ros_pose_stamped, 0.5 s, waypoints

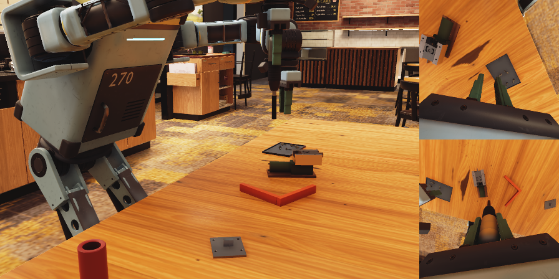R 526 50 316, 1 0 -100, 51 -86 1, 32. L 486 267 153, 0 -1 -100, -67 74 -1, 25. Base. Camera 892 -961 369, -47 85 -24, 88 48 -1
right_pose: {position: {x: 0.5262, y: 0.0500, z: 0.3160}, orientation: {x: 0.964, y: 0.266, z: 0.004, w: 0.002}}
right_gripper: {position: 0.0321}
left_pose: {position: {x: 0.4858, y: 0.2674, z: 0.1533}, orientation: {x: 0.360, y: -0.933, z: 0.003, w: 0.001}}
left_gripper: {position: 0.0245}
base: {forward: 0.0000, left: 0.0000, turn_left: 0.000}

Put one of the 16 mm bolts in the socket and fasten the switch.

right_pose: {position: {x: 0.5257, y: 0.0504, z: 0.3172}, orientation: {x: 0.964, y: 0.266, z: 0.004, w: 0.002}}
right_gripper: {position: 0.0000}
left_pose: {position: {x: 0.4855, y: 0.2678, z: 0.1533}, orientation: {x: 0.360, y: -0.933, z: 0.003, w: 0.001}}
base: {forward: 0.0275, left: 0.0765, turn_left: -0.004}
